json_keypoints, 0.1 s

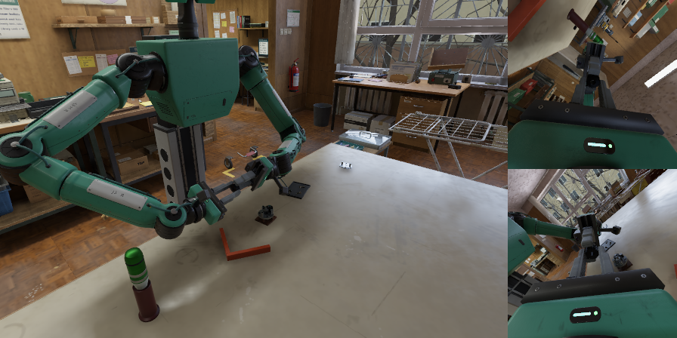R 467 -192 177, 0 100 0, 87 0 -50, 25. L 462 -172 181, -1 -100 -1, 50 -1 87, 25. Base. Camera 1014 -663 602, -62 64 -45, 72 69 -2
{"right": {"points": [466.8, -311.7, 176.6, 447.7, -191.6, 187.9, 486.5, -191.7, 165.6]}, "left": {"points": [463.7, -52.2, 182.2, 473.3, -172.5, 200.5, 451.1, -171.9, 161.7]}, "base": [0.0, 0.0, 0.000]}

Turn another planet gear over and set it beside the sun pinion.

{"right": {"points": [466.9, -311.8, 176.7, 441.3, -191.8, 191.6, 493.1, -191.9, 161.8]}, "left": {"points": [463.8, -52.1, 182.4, 467.3, -172.3, 190.0, 457.4, -172.0, 172.7]}}
